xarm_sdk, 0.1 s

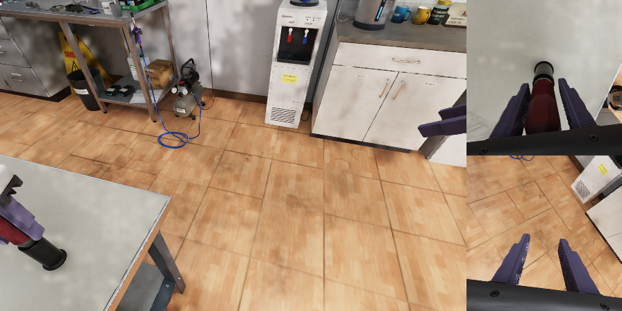R 514 -367 1049, 64 17 -75, 52 -81 27, 46. L 339 424 886, -1 1 -100, 20 -98 -1, 46. Base. Camera 151 3 1304, 71 3 -70, 4 -100 0
right.set_servo_cartesian([513.6, -366.6, 1048.8, 160.4, -37.7, 45.2])
right.set_gripper_position(308)
left.set_servo_cartesian([338.5, 424.3, 886.3, -179.6, 0.3, 11.8])
left.set_gripper_position(306)
base.move(0.0, 0.0, 0.0)

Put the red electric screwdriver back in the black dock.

right.set_servo_cartesian([513.7, -366.5, 1048.9, 160.4, -37.7, 45.2])
left.set_servo_cartesian([337.5, 424.3, 892.3, -179.6, 0.3, 11.8])
base.move(-0.1, 0.1, 0.0)
